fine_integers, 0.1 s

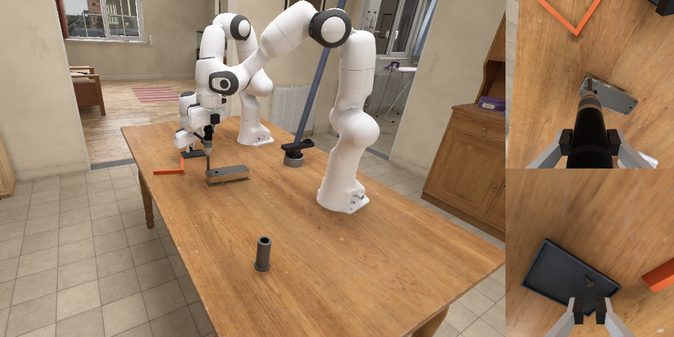R 454 -282 40, 0 0 -100, 84 55 0, 12. L 463 -12 226, 0 1 -100, -92 -39 0, 37. Camera 879 1028 630, -47 -76 -45, -87 50 6
45386,-28241,3994,14957,27619,-79,1232,46307,-1173,22649,-26097,17368,65,3706

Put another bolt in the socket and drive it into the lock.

45378,-28246,3989,14959,27620,-81,1232,46320,-1068,21999,-26111,17394,31,2710
